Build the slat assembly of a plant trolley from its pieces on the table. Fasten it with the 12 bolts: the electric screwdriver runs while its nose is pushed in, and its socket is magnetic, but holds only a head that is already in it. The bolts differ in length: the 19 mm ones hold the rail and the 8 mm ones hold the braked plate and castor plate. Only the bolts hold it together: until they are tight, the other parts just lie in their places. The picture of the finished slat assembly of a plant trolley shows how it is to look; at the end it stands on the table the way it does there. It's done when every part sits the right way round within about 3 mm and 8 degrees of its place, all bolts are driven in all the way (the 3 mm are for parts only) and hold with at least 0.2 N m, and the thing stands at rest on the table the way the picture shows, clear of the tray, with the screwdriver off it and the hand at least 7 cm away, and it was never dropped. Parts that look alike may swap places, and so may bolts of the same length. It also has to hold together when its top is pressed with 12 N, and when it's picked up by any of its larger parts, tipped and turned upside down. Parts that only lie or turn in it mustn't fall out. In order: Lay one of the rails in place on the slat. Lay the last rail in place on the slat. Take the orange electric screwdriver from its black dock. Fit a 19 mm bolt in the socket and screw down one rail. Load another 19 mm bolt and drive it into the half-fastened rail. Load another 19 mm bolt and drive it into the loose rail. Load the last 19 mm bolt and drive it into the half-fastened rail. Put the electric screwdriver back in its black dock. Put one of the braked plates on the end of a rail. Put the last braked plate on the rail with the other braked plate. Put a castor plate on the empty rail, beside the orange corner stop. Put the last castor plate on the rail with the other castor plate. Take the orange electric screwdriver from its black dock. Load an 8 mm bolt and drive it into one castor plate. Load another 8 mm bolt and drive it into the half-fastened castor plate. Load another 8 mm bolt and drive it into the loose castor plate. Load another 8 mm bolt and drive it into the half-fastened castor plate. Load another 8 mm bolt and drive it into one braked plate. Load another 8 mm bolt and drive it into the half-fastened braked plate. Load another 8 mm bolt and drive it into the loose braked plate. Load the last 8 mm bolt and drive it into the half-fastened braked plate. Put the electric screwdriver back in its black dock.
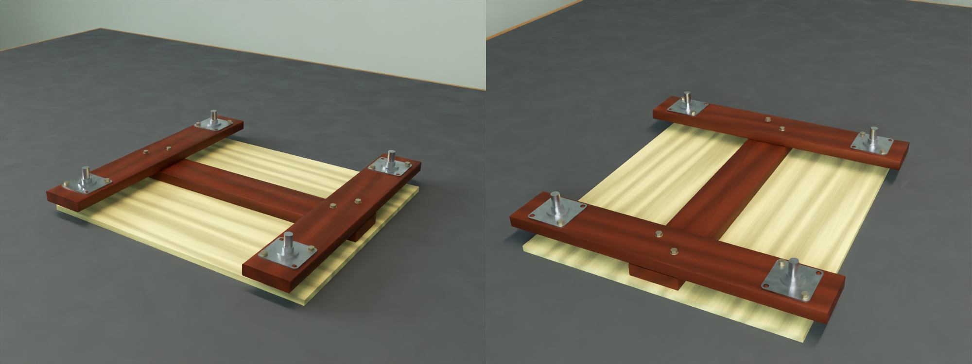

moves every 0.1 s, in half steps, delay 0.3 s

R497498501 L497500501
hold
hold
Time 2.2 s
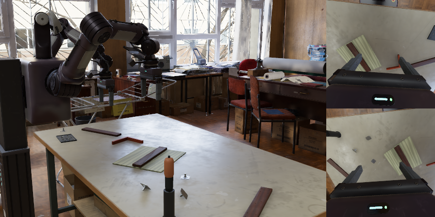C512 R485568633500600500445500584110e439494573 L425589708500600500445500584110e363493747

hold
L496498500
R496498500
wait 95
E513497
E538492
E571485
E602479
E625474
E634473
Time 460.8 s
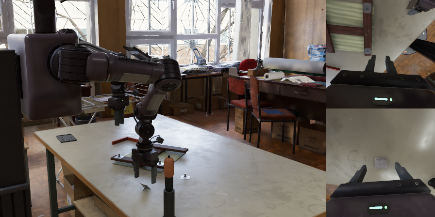C512 R479649602499600500577501436084e501532548 L447603656500600500457500410029e384506681

R498528499e492534502
R498528496
R499524494
R499516497
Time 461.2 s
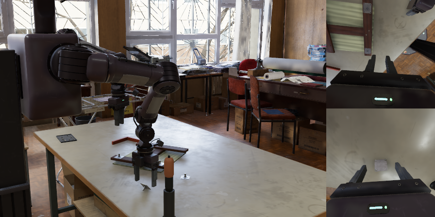C512 R480653602500600499577500436084e499535549 L448603656500600500457500410029e384506681

R499510497
hold
hold
R501498498503500499500
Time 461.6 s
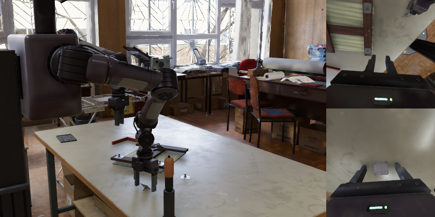C512 R479658602500600499577500437084e498540549 L448603656500600500457500410029e384506681

hold
hold
hold
hold
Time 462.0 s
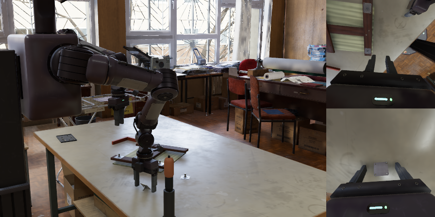C512 R479659602500600500577500437084e498541549 L447603656500600500457500410029e384506681

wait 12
R498498499500500500460
R498498499500500500460
R499500497500500500460
hold
hold
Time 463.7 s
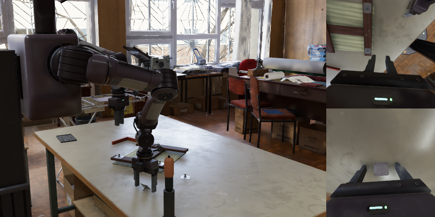C512 R479659602500600500577500437084e498540548 L447603656500600500457500410029e384506681

R499498497500500500460
R499498497500500500460
R498498499500500500460
R498498499500500500460
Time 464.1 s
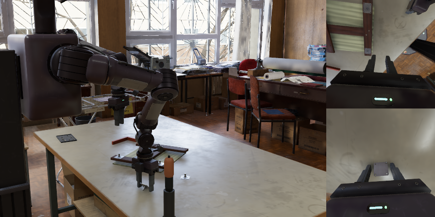C512 R479659602500600500577500437049e498541549 L447603656500600500457500410029e384506681

R499498497500500500460
R499498497500500500490
R501498498500500500490
R501500498501500498490
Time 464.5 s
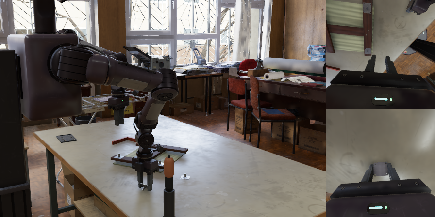C512 R479659602500600500577500437040e498541549 L447603656500600500457500410029e384506681

hold
hold
hold
hold
hold
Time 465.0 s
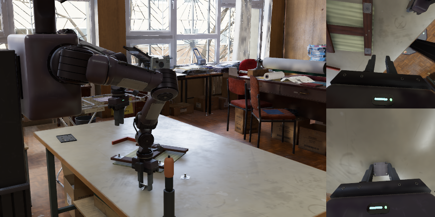C512 R480659602501600500577499437039e498541549 L447603656500600500457500410029e384506681

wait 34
R499498497 L499498497500500500511
R499494497 L503494492496498495500
R499488497 L510490485490494489500
R498472499502500501500 L519480472482488481500
R500454500503502502500 L529470459473482472500
R502438504509512504500 L538462453464478467500
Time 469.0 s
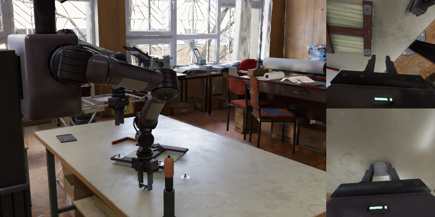C512 R480658602501600500577500437039e498540549 L448602656503600498458499409029e383507681

R502426508518524509500 L545456450458476463500
R504420512528536516500 L546452444453476462500e428528496
R507414514536546521500e533478392 L546448441450476463500
R508412517539550528500 L545444443448478463500
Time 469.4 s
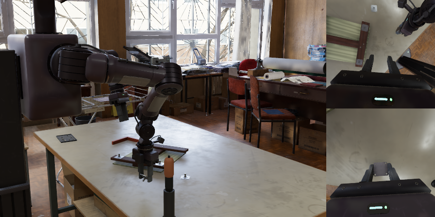C512 R480647603498600506573505432039e502535544 L456596647526594477470485406040e370511683

R509410523541552532500 L543444445447480465500
R507412522540550538500 L541448448447484468500
R510408521539548542500 L541452453449486472500
R510408518537544546500e484506408 L540464454459490478500
